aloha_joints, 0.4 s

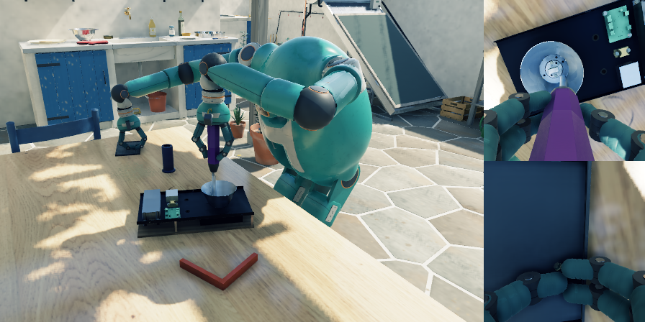R joints 57 71 -40 73 84 -88 -152, 496 -453 3, -13 8 -99, -95 27 15, 0, tips 0 -6 129, 12 6 131, -12 6 131. L joints 93 60 -56 115 -89 101 35, 443 144 186, 3 2 -100, 76 -65 1, 23, tips 0 20 145, 12 -20 146, -12 -19 146. Torso joints 428. Base. Camera 892 1031 590, -48 -78 -39, -86 52 1
[1.631, 1.040, -0.979, 2.012, -1.556, 1.754, 0.611, 0.18, 0.000, 0.020, 0.145, 0.012, -0.020, 0.146, -0.012, -0.019, 0.146, 1.003, 1.232, -0.702, 1.277, 1.459, -1.541, -2.658, 0.00, 0.000, -0.006, 0.129, 0.012, 0.006, 0.131, -0.012, 0.006, 0.131, 0.428, 0.000, 0.000, 0.000]

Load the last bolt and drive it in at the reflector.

[1.633, 1.040, -0.978, 2.013, -1.554, 1.756, 0.612, 0.06, 0.000, 0.006, 0.140, 0.012, -0.008, 0.142, -0.012, -0.008, 0.142, 1.004, 1.238, -0.699, 1.286, 1.463, -1.547, -2.653, 0.00, 0.000, -0.003, 0.127, 0.012, 0.002, 0.129, -0.012, 0.003, 0.129, 0.428, 0.000, 0.000, 0.000]
